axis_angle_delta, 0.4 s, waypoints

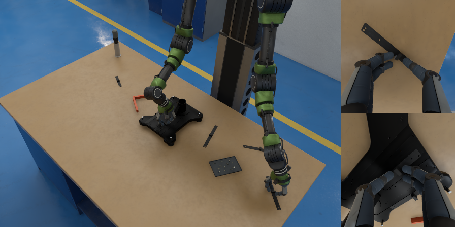R 445 -64 54, 3 0 -100, 80 -60 2, 18, tips 0 -18 146, 12 17 146, -12 17 146. L 384 606 26, 0 0 -100, 11 99 0, 20, tips 0 19 145, 12 -18 146, -12 -18 146. Base. Camera 1302 764 1330, -52 -48 -71, -69 72 2

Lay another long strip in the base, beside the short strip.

right position: 0.0 0.0 -0.1; rotation: -0.10 0.75 0.66 0.9; gripper: 1.9; thumb: 0.0 -0.1 0.1; index: 0.0 0.1 0.0; middle: 0.0 0.0 0.0
left position: 0.0 0.0 -0.8; rotation: 0.30 0.46 0.84 0.3; gripper: 2.0; thumb: 0.0 0.0 0.0; index: 0.0 0.0 0.0; middle: 0.0 0.0 0.0
base: 0.0 0.0 0.0
